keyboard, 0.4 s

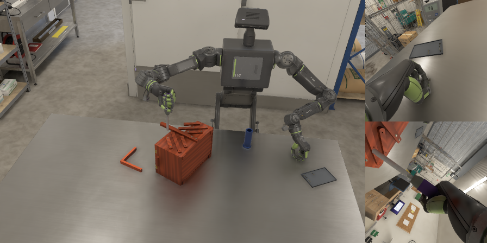R -52 921 1316, 10 13 -99, 99 10 11, 0, tips 35 63 103, 20 37 69, 6 36 68, -9 33 63, -22 37 55. L 633 1335 1447, -17 95 -24, -72 5 70, 0, tips 18 -40 105, 20 -53 106, 6 -44 65, -10 -41 58, -21 -40 52. Base. Camera 2090, 1 60 80, 100 -1 0

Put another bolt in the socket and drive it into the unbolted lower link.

L> index 0 1 0 middle 0 -1 -1 ring -1 -1 -1 little 0 -1 -1
